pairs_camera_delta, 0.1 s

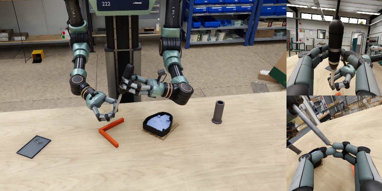R -117 80 1011, 73 54 -43, -68 64 -36, 0, tips 0 -4 129, 12 4 130, -12 3 130. L -64 -53 937, -94 -20 -28, -13 -54 83, 24, tips 0 22 145, 12 -19 146, -12 -20 146. Base. Camera 720, 0 -85 -52

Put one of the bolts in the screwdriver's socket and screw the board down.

R: position x=+2 y=-1 z=+2 rotation rx=+4.5 ry=+3.5 rz=-3.1 thumb thumb_x=+0 thumb_y=+5 thumb_z=-3 index index_x=+0 index_y=-4 index_z=-2 middle middle_x=+0 middle_y=-3 middle_z=-2 | L: position x=-1 y=+1 z=+0 grip=-15 thumb thumb_x=+0 thumb_y=-27 thumb_z=-13 index index_x=+0 index_y=+22 index_z=-8 middle middle_x=+0 middle_y=+23 middle_z=-10 | base forward=+0 left=+0 turn_left=+0.0
